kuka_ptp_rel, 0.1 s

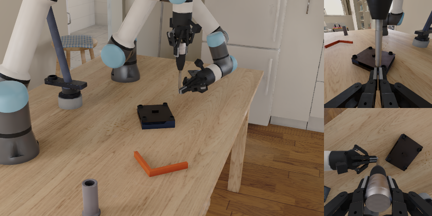R joints 44 23 74 97 90 73, 441 133 262, 0 0 -100, -48 -87 0, 37. L joints -8 30 109 70 40 16, 456 153 89, -50 -84 -23, -86 51 1, 2. Camera 890 -1310 658, -31 86 -39, 94 35 2

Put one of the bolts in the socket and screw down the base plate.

R: PTP_REL {A1 -0.02, A2 0.06, A3 -0.14, A4 -0.11, A5 -0.07, A6 9.22}
R: GRIP(27.6)
L: GRIP(0.0)
